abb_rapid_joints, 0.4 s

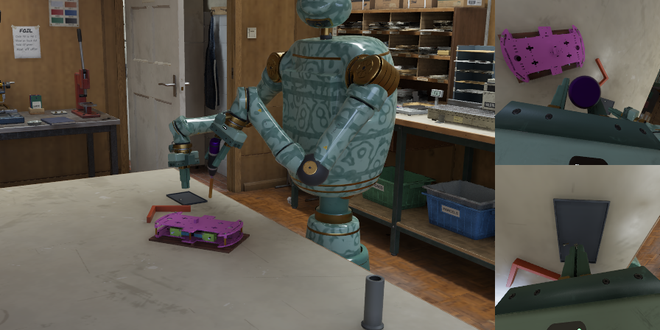R joints 3 51 -7 101 91 -106 -63, 362 -414 54, 0 13 -99, -95 -32 -4, 2. L joints 37 -4 -49 114 65 -138 127, 422 -57 228, 42 -26 -87, 20 -91 37, 31. Torso joints 364. Base. Camera 1194 1558 626, -47 -85 -23, -88 48 1
T_ROB_R: MoveAbsJ [3.2,50.8,-6.6,100.7,91.1,-106.2,-62.7], vmax, fine, tool0;
T_ROB_R: g_MoveTo 1.8;
T_ROB_L: MoveAbsJ [36.9,-3.6,-49.2,113.7,64.6,-138.1,126.6], vmax, fine, tool0;
T_ROB_L: g_MoveTo 31.2;
Set_torso [364.2];
Set_base [0.0,0.0,0.0];

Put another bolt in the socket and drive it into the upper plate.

T_ROB_R: MoveAbsJ [2.1,48.2,-5.5,102.4,93.0,-103.1,-35.9], vmax, fine, tool0;
T_ROB_R: g_MoveTo 0.0;
T_ROB_L: MoveAbsJ [36.8,-3.6,-49.1,113.9,64.8,-138.3,126.7], vmax, fine, tool0;
T_ROB_L: g_MoveTo 0.0;
Set_base [0.0,0.1,0.0];
